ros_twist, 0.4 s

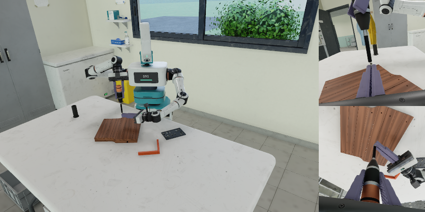R 532 -110 261, 51 14 -85, -26 97 0, 36. L 524 -102 112, -26 -96 -11, -97 26 0, 2. Base. Camera 1914 384 875, -89 -14 -44, -14 99 -4

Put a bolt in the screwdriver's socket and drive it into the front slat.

right_twist: {linear: {x: -0.005, y: 0.002, z: -0.027}, angular: {x: 0.00, y: 0.00, z: -0.02}}
right_gripper: {position: 0.000}
left_twist: {linear: {x: 0.000, y: 0.000, z: 0.002}, angular: {x: 0.00, y: 0.00, z: 0.00}}
left_gripper: {position: 0.000}
cmd_vel: {linear: {x: 0.000, y: 0.000}, angular: {z: 0.000}}
